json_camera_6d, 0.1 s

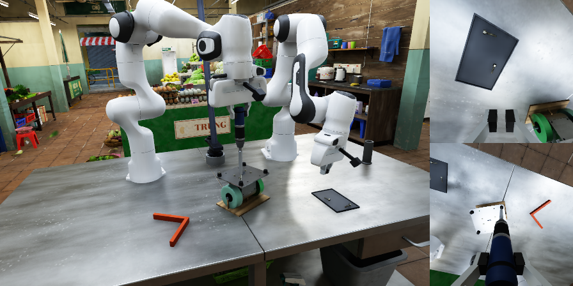R 77 -92 848, 6 95 30, -84 21 -50, 31. L 404 101 994, -14 95 27, -73 9 -68, 11. Camera 541, -5 -95 -31
{"right": {"position": [0.077, -0.092, 0.848], "rotation": [0.541, 0.223, -0.811, -0.839, 0.213, -0.501], "gripper": 0.031}, "left": {"position": [0.404, 0.101, 0.994], "rotation": [0.670, 0.287, -0.685, -0.730, 0.086, -0.678], "gripper": 0.011}}

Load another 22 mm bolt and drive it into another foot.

{"right": {"position": [0.077, -0.093, 0.848], "rotation": [0.541, 0.223, -0.811, -0.839, 0.213, -0.501], "gripper": 0.000}, "left": {"position": [0.409, 0.116, 0.997], "rotation": [0.570, 0.265, -0.778, -0.820, 0.112, -0.562], "gripper": 0.011}}
